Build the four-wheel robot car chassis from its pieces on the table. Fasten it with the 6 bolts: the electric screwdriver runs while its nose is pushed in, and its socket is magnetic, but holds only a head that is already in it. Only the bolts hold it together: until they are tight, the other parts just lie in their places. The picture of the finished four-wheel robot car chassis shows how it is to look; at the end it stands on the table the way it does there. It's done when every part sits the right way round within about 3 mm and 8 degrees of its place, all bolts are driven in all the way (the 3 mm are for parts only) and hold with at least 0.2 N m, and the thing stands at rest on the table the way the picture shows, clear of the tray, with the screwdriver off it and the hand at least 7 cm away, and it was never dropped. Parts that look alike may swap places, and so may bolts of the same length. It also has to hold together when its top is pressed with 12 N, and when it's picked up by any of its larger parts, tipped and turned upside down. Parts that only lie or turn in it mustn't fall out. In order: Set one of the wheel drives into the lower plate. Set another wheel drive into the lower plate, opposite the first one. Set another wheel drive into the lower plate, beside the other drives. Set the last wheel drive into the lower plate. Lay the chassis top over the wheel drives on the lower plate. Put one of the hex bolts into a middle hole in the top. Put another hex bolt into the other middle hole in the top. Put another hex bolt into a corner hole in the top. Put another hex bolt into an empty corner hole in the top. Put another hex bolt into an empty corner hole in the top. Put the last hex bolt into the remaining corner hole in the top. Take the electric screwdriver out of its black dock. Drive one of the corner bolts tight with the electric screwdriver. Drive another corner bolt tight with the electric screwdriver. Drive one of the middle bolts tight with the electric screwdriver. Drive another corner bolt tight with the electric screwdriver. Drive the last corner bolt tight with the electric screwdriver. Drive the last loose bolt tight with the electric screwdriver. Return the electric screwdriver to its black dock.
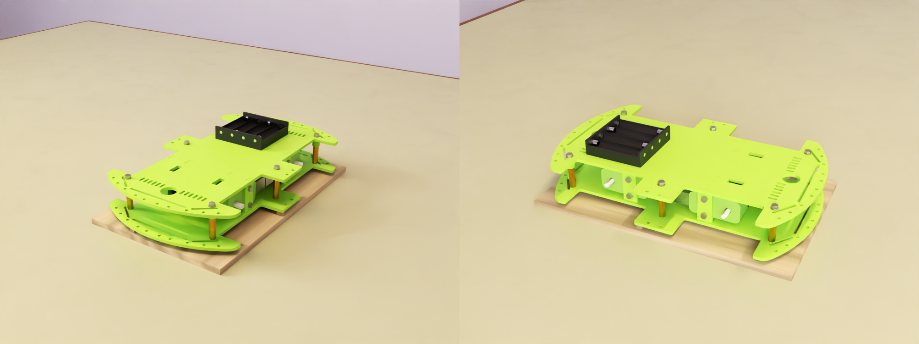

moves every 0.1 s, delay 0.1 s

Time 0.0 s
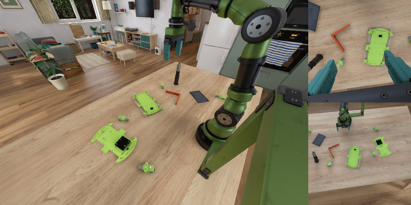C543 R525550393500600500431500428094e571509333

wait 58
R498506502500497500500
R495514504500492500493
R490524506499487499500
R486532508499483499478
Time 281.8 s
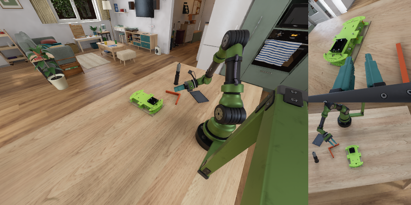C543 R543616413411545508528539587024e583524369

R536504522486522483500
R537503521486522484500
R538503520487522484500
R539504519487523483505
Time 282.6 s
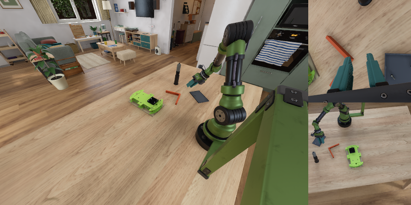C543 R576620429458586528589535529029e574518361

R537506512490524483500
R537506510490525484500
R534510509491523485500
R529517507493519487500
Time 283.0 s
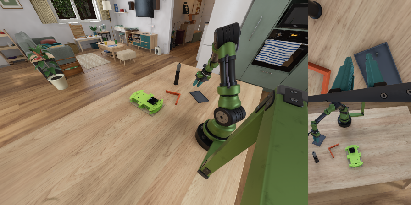C543 R592623433489597524599514491026e565523365

R519523504496513491500
R508524502
R501518501
hold
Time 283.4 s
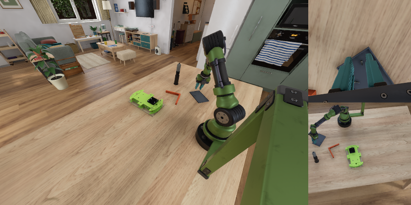C543 R597632435499598521598505480026e562529372

R500501499500500500500
hold
R500500500
hold
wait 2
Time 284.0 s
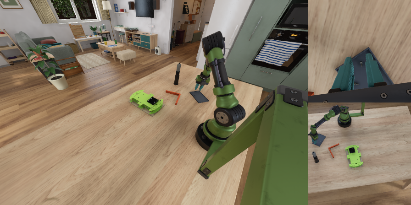C543 R597632434499598521598506480026e562529372

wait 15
R500500500500500500486
R500502500499500500500
R500505500498500500500
R500508500497500500500
R500509500497499500500
R500508500
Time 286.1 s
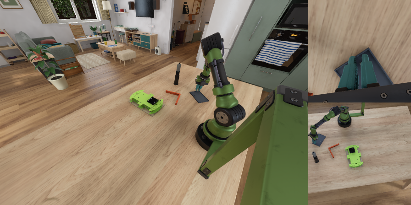C543 R597635434499598517598505480012e561531375

R500507501499500500500
R499506501
R499504500
R500502500
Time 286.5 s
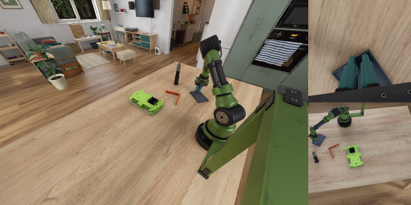C543 R597637435499599516598505480012e561533376

R500501500
hold
R500500500500500500488
hold
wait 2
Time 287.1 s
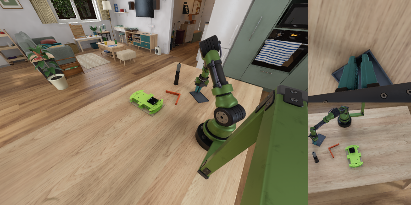C543 R597638435499599516598505480012e561533376

hold
hold
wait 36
R500497500
R500488500
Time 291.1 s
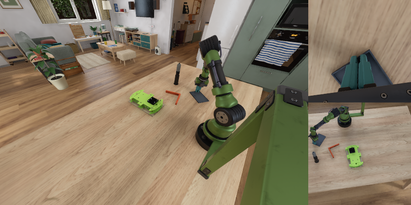C543 R597637435499599516598505480006e561533376

R498479498499498500500
R493476495495492500500
R489479492491485499500
R485487488487479498500
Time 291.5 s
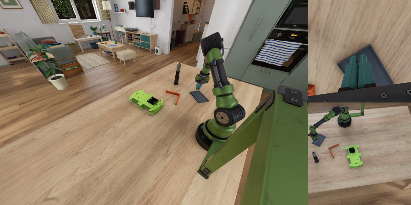C543 R594628433498600509600503491006e560529372

R483495485485476498500
R483498485484475498500
R483498485484475497500
R483497486483475497500
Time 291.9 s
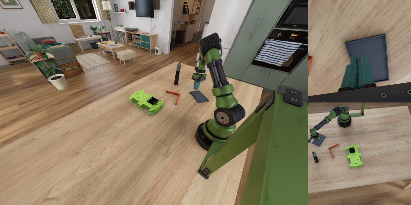C543 R587626426502599486596502527006e558531373

R484497487482475498500
R485497488482475498500
R485496488483476497500
R484496489483476497500
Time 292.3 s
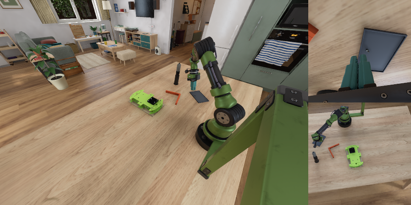C543 R580625421515592464580510559006e554535376

R484496490483475497500
R485496492483475497500
R486495493483475497500
R485494494483476497500
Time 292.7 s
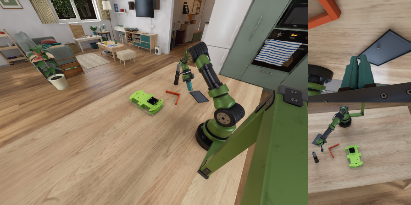C543 R574623418532582452558523578006e550539377

R484494494483476497500
R484494495483476496500
R484493496482476496500
R484493496481476496500
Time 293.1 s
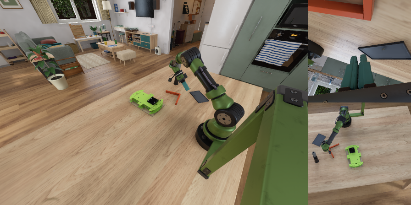C543 R566620416557565449525545586006e541546377

R484492497481477496500
R483491498480478496500
R482491498480478495500
R480491497480479494500
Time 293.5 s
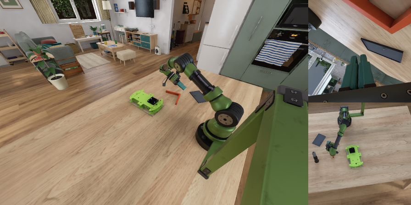C543 R559616415577546456501568574006e533552375

R478490497479480493500
R477489498478480492500
R476488499478480492500
R474487501479480492500
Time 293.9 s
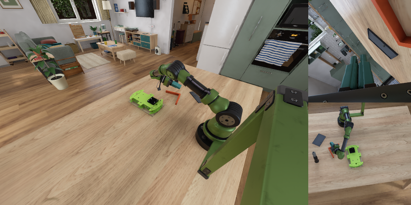C543 R549611414592526470491588547006e523559369

R472487502479480492500
R470486502479480491500
R469486502479480490500
R467488502479481489500
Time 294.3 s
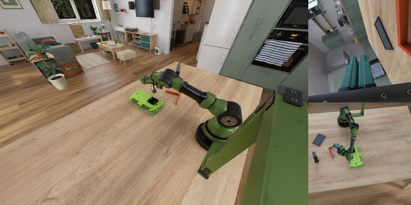C543 R536605415600508494493599515006e514566359

R466490502478481489500
R465490501479481488500
R465491500479482488500
R464492499479482487500
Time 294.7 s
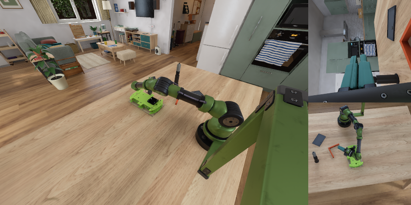C543 R521601416597493522510598484006e509570349

R464494498480482487500
R464497497480483486500
R464499496480483485500
R463501494481483484500
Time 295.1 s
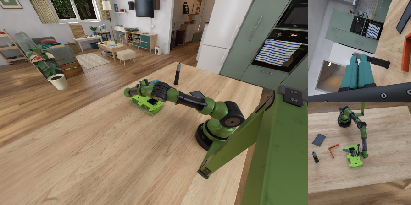C543 R507599415588486546533587463006e506570343

R462502493482483484500
R461504493482482484500e499494485
R461506492482482483500
R461509492482483483500
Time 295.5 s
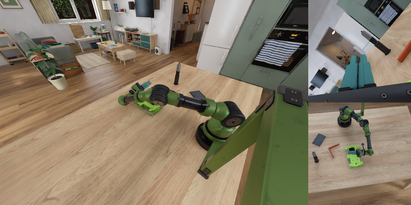C543 R491600412569484571562564454006e505569335

R460511491483483483500
R461512491483482483500
R462513490483482482500
R462515489483482482500
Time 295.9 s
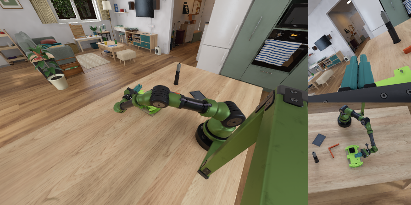C543 R474605409544490589586533461006e505566329

R463517489484482484500
R468521492486484486500
R476525496489488489500e500501507
R488525501494493494500
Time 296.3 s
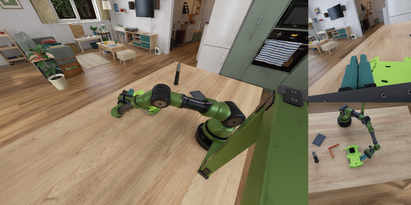C543 R458615405519505598598503481006e505564328

R498520504
R501511504
hold
hold
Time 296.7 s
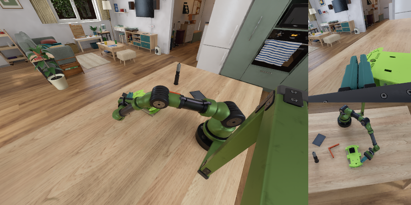C543 R457620406517507598599501483006e505567330

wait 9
R501501499
R502503499500500499500
R502504499
R501505500
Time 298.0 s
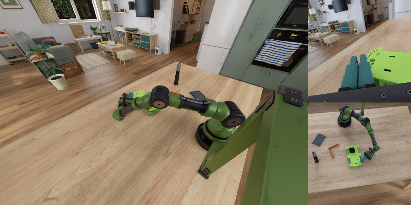C543 R458621406517507598599500483006e505567330

R500504500
R500502500
R500501500
R500502500
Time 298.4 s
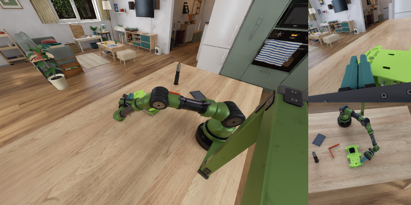C543 R458622406517506598599500483006e504568330

hold
R501502501
R500501502
R499500500
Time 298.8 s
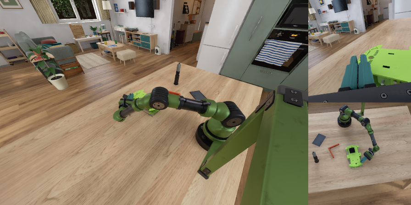C543 R458623406517507598599500483006e504569330

R499500499
R501500499
hold
R500501501
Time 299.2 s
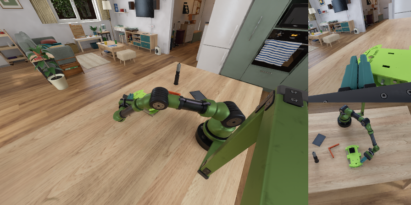C543 R458623406517506598599500483006e504568330

hold
R500501501
R500501500
R500501500
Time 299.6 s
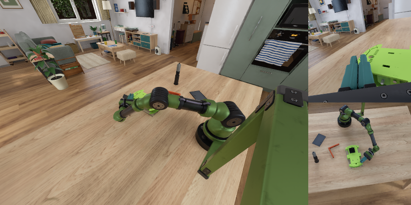C543 R458623406517507598599500483006e504569330

hold
hold
hold
hold
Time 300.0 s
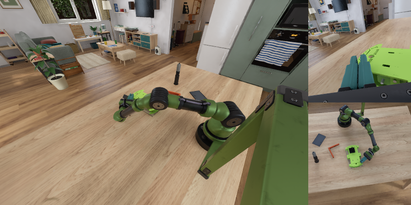C543 R458623406517506598599500483006e504569330

hold
hold
hold
hold
